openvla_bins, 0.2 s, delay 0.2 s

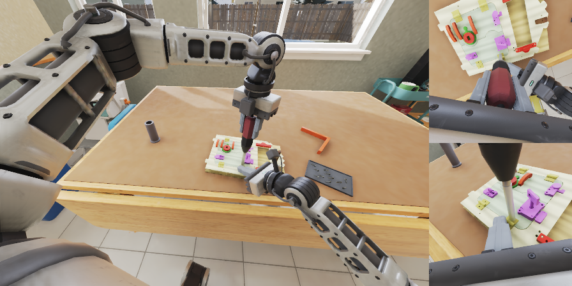R 98 96 521, -54 -12 84, 79 -41 45, 0. L 105 -36 437, 0 74 67, 72 47 -52, 34. Base. Head 20 42. Camera 458, 0 -74 -67

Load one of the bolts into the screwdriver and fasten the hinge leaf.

128 128 128 128 128 128 1 128 128 128 128 128 128 1 128 128 128 128 128
